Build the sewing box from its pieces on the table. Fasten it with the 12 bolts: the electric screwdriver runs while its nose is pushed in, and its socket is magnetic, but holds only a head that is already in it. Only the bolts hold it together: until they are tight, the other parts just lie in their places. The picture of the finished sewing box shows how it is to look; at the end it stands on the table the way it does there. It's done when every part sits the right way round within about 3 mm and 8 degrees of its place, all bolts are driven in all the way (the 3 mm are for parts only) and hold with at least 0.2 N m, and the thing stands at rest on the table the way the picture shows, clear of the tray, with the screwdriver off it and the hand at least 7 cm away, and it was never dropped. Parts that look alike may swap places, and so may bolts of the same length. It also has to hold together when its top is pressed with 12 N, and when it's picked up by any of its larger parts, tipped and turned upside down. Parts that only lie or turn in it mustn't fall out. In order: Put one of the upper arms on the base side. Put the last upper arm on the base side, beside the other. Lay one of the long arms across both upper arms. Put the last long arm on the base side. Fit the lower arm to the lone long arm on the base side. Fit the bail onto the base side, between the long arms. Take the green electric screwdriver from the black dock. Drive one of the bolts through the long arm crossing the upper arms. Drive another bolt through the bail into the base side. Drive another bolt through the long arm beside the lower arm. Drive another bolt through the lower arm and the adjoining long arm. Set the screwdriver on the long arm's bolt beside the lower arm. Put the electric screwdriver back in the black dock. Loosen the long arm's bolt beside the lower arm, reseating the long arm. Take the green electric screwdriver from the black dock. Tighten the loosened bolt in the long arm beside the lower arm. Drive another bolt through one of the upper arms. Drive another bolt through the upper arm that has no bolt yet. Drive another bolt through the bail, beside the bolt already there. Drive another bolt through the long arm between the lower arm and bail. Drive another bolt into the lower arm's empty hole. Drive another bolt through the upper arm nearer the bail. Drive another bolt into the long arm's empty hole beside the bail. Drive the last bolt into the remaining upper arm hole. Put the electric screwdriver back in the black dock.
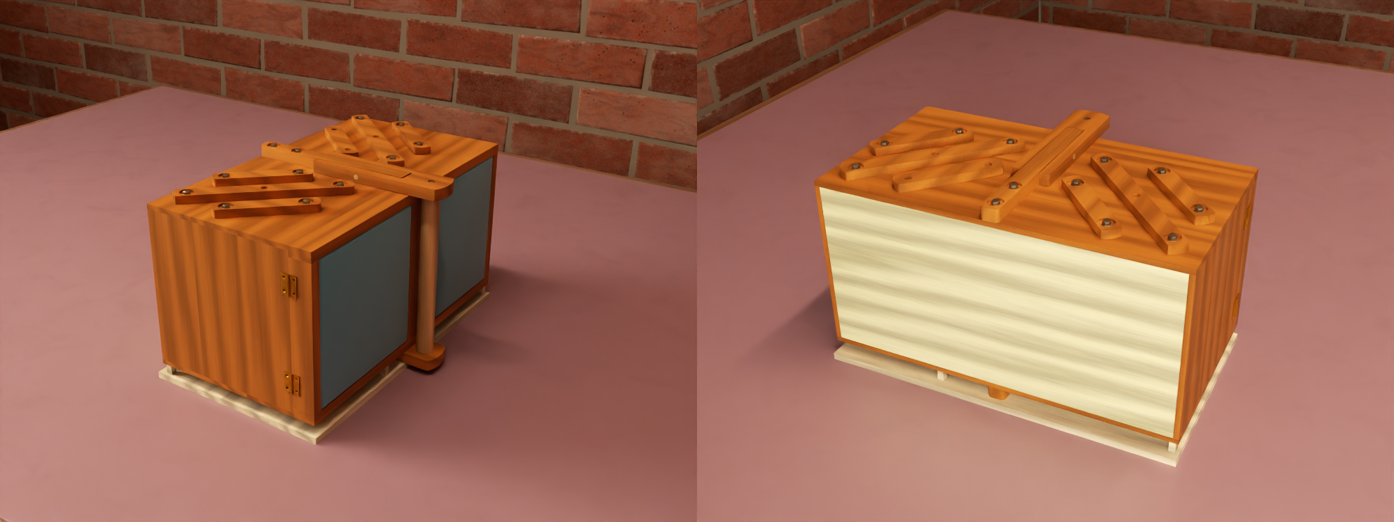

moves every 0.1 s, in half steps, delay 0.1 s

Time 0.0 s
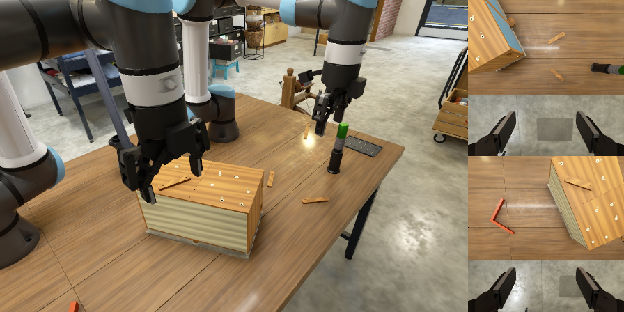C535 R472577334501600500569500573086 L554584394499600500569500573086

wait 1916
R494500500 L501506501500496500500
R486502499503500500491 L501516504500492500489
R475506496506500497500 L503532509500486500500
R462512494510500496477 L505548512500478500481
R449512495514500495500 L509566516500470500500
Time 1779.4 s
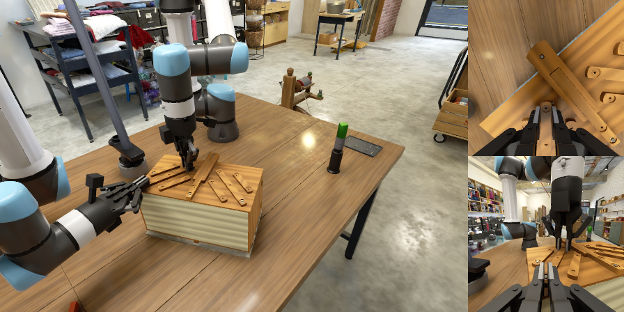C535 R437612379552501585585500448005 L463613397500600500556500417015

hold
hold
hold
hold
hold
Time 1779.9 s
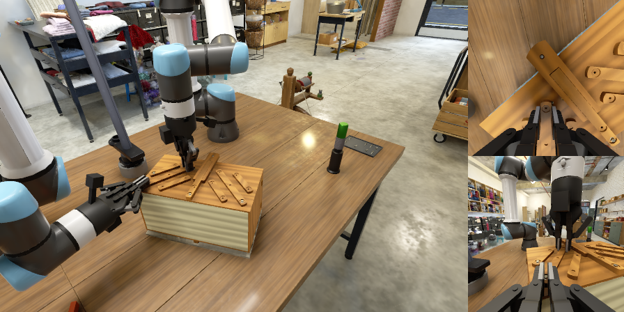C535 R437612379552501585585500448005 L463613397500600500556500417015

hold
hold
hold
hold
hold
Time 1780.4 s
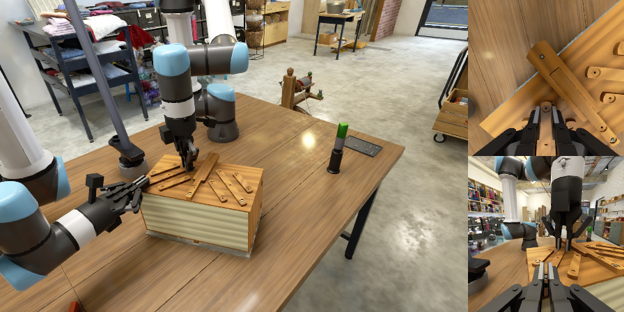C535 R437612379552501585585500448005 L463613397500600500556500417015

hold
hold
hold
hold
hold
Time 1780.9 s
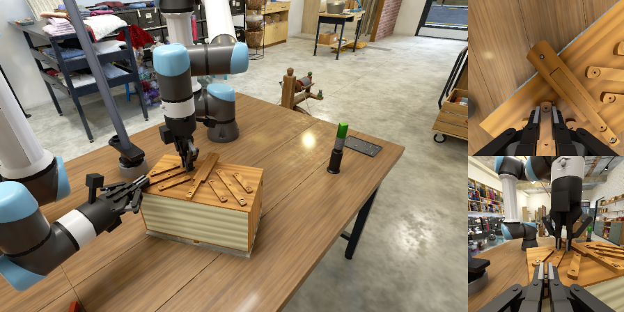C535 R437612379552501585585500448005 L463613397500600500556500417015

hold
hold
hold
hold
hold
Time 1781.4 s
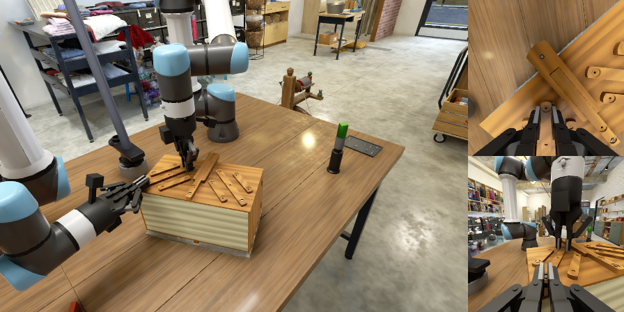C535 R437612379552501585585500448005 L463613397500600500556500417015

hold
hold
hold
hold
hold
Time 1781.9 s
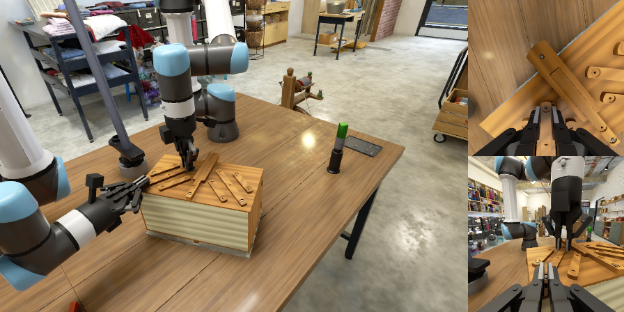C535 R437612379552501585585500448005 L463613397500600500556500417015

hold
hold
hold
hold
hold
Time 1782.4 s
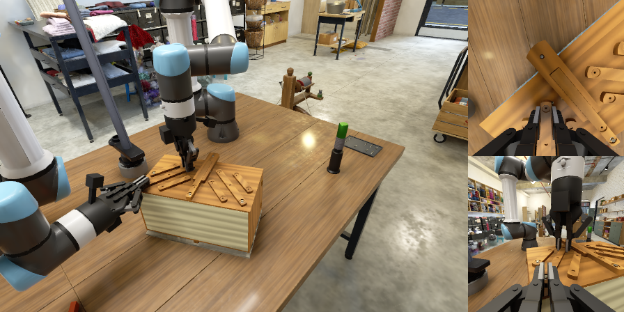C535 R437612379552501585585500448005 L463613397500600500556500417015

hold
hold
hold
hold
L499500501500498500500
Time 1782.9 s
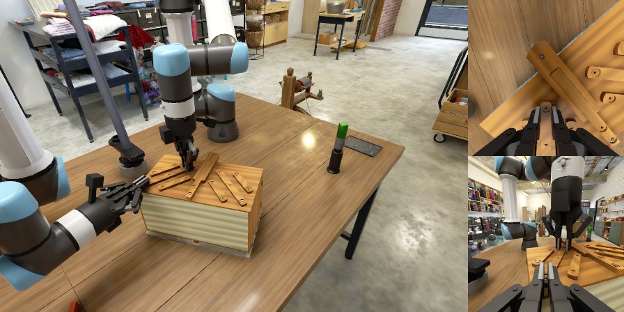C535 R437612379552501585585500448005 L463613397500600500556500417015

R501508501497498500500 L497500506500494500500
L495500507500492500500
L495500507500494500500
R501508501499498501500 L496500504500496500500
hold
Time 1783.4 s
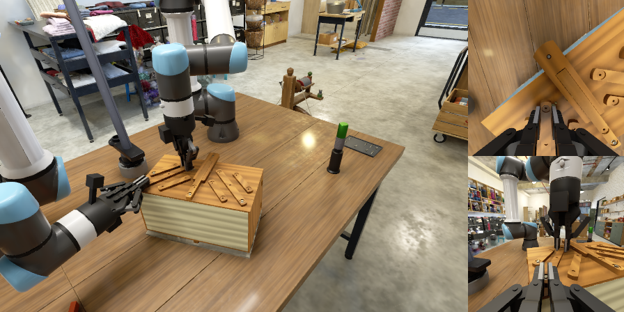C535 R437612379551501586586500449005 L462613398500600500560500420015

L501500499500502500500
R501508501497498500500 L504500496500506500500
L503500494500508500500
L504502496500506500500
L503502497500504500500
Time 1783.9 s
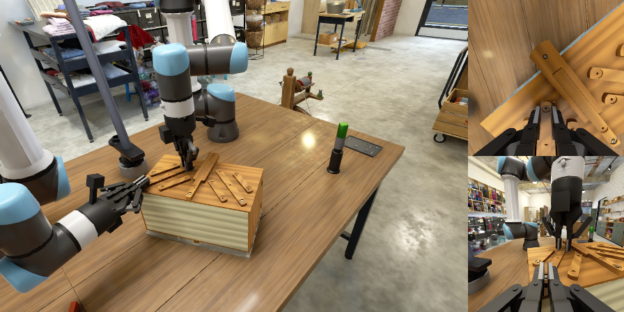C535 R437612379550501586586500450005 L463613397500600500556500417015

R500508503499496501500
L499502501500498500500
R501508501 L497502506500496500500
R501508501497498500500 L497502506500494500500
R500508500497498500500 L497502506500494500500
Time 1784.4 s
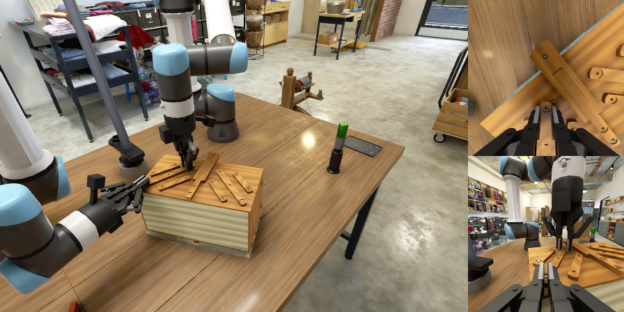C535 R437612379548501587587500452005 L462613398500600500558500418015

hold
R500508500499498501500 L499502501
L501502499
L502502496500504500500
R500508500497498500500 L505502493500508500500
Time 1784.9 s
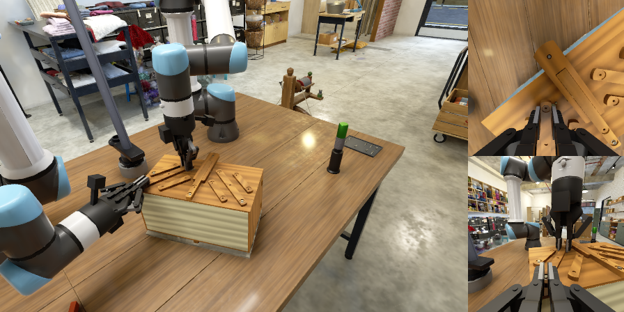C535 R437612379548501588588500452005 L462613398500600500559500419015

R500508500496496501500 L503502492500508500500
hold
hold
R500508500497496500500 L499502501500498500500
L496502504500494500500
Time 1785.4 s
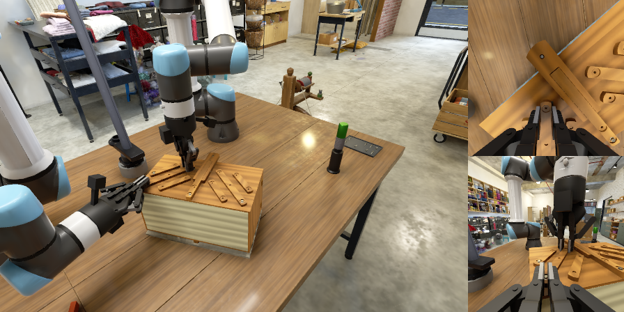C535 R437612379546501589589499454005 L463613397500600500556500417015

L496502504500492500500
R500508500499498501500 L494502505500494500500
R501506501 L496502504500496500500
hold
R501506501497498500500 L501500499501502501500
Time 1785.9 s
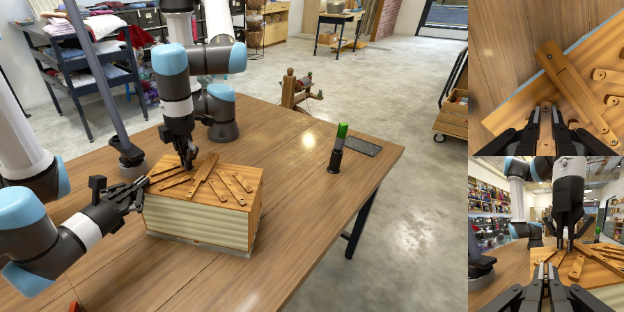C535 R437612379545501590590500455005 L462613398501600500560500420015

L503500494500506500500
R501508501 L505500493500508500500
L505500493500506500500
R501508501497496500500 L504500496500504500500
L501500499
